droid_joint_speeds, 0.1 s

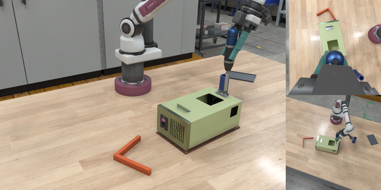R joints -27 44 50 -63 125 82, 441 130 272, -8 -40 -91, -98 18 0, 33. Camera 1120 -579 583, -78 44 -44, 49 87 0

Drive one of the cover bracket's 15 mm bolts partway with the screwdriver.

[-0.01, 0.00, 0.11, 0.11, -0.17, 0.14, 1.00]
